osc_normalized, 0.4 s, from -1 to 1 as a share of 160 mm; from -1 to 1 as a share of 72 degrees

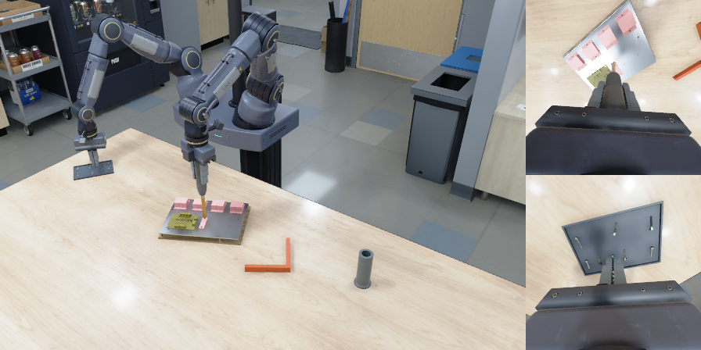R 484 -318 15, 0 0 -100, 74 -67 0, 2. L 515 289 195, 1 -1 -100, 18 98 -1, 31. Base. Camera 1390 1195 1007, -67 -51 -54, -60 80 -2

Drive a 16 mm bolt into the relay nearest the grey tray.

[-0.004, 0.002, 0.024, 0.000, 0.000, 0.000, 1.00, -0.002, 0.000, -0.003, 0.000, 0.000, 0.000, 1.00, 0.000, 0.000, 0.000]
